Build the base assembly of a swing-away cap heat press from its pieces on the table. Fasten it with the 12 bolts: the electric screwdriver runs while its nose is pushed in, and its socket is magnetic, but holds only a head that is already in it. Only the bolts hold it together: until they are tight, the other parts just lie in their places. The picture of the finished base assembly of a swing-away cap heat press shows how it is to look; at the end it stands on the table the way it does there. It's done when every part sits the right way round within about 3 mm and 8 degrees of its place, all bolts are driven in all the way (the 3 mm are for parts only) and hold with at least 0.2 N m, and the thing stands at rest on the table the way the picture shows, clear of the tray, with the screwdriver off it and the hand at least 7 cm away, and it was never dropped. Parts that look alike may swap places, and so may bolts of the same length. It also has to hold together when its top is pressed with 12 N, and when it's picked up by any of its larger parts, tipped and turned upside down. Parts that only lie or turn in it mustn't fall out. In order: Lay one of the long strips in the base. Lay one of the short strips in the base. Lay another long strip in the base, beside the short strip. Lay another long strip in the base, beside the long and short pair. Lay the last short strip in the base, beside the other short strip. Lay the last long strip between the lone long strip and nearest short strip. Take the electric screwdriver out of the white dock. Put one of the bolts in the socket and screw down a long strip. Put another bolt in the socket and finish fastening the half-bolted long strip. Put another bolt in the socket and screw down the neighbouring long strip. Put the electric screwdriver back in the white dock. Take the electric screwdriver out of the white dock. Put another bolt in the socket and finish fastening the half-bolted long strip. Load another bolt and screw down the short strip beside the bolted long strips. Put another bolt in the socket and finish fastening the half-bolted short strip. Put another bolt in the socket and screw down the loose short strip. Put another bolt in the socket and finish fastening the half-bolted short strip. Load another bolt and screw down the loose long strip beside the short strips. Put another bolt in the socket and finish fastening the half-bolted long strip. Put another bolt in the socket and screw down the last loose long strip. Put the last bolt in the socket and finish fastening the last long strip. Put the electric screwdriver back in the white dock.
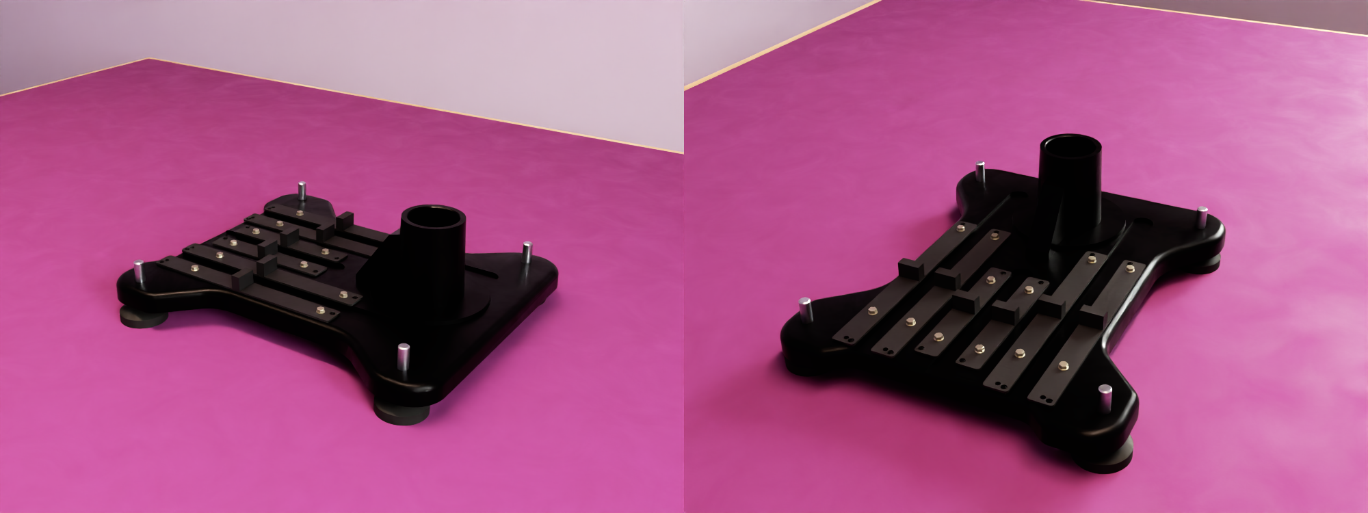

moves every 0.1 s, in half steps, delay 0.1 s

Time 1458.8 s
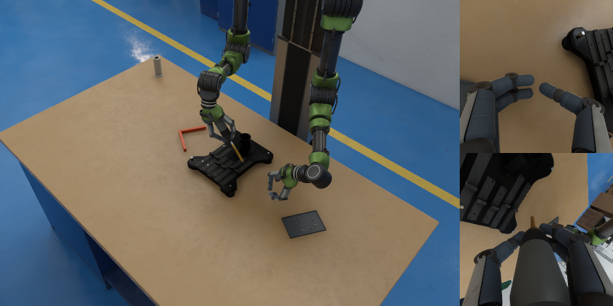C545 R503781551558577472581443513019t500476645i512513646m488512646e513744649 L547817506445584498459476588008t500513630i512488630m488488631e594744573

R442500579520488514500 L545516466497506475500
R447500573519492516500 L542514469496506477500
R457500567521494518500 L542512469496506477500
R475500556521494520500 L540514471498508477500
R491498545520496522500 L540514471498508477500
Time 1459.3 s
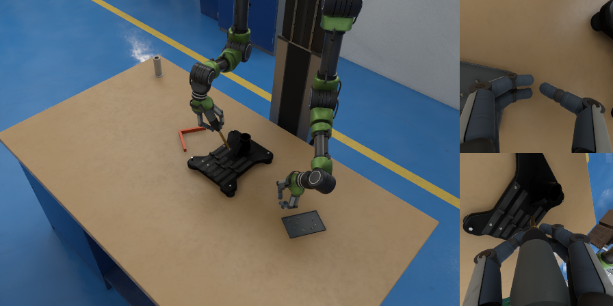C545 R491782567550586488586451511019t500476645i512513646m488513646e514745652 L557821498461592498460485591008t500513630i512488631m488488631e594744565

R510498532519496526500 L541514469498508477500
R525498521517496528500 L545512468496508477500
R538496513515496529500 L549512467499510475500
R546496507512496531500 L551510467499510473500
R551496501508496532500 L551508467499510473500
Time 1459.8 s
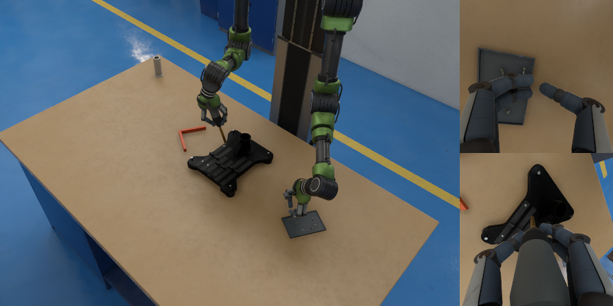C545 R495782573532595502594468508019t500476645i512513646m488513646e515745654 L567824491478598499465493593008t500513630i512488631m488488631e593742557

R549496499505496529500 L551506469499510473500
R545498498501496527500 L546504470500510478500
R539504499498496522500 L541504477500508480500
R528514501499498516500 L532504482499506484500
R518522501498498510500 L523506488500504488500
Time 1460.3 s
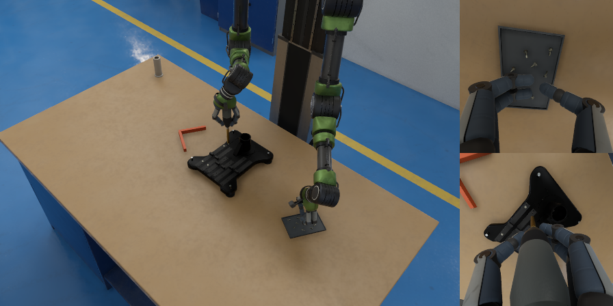C545 R504783572511599505599489511019t500476645i512513646m488513646e515745656 L578826484495600500471498596008t500513630i512488631m488488631e593739548

R509526504 L511510494
R503526505 L506512499
L502508500
hold
hold
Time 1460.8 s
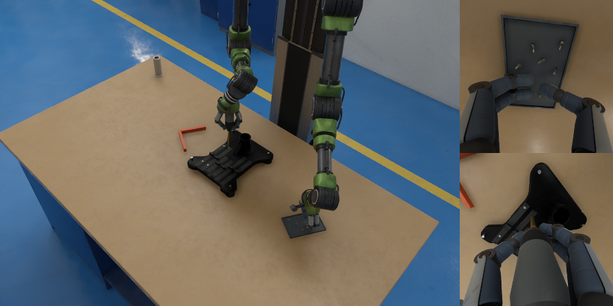C545 R505788572508600504599492511019t500476645i512513646m488513646e515745657 L580828482499600501472499596008t500513630i512488631m488488631e592738544

hold
hold
hold
hold
hold
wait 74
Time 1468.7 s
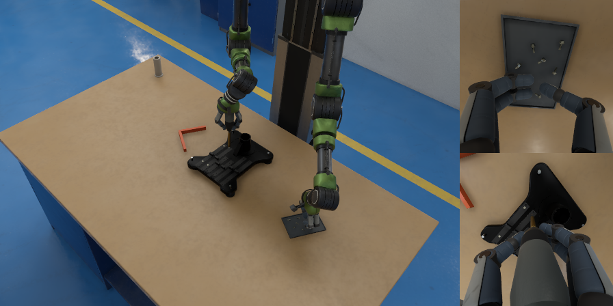C545 R505788572508600504599492511019t500476645i512513646m488513646e515745657 L580828482499600500472499596008t500513630i512488631m488488631e592738544

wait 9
R501500504
R501502506
R500506508
R500506508
R501506506
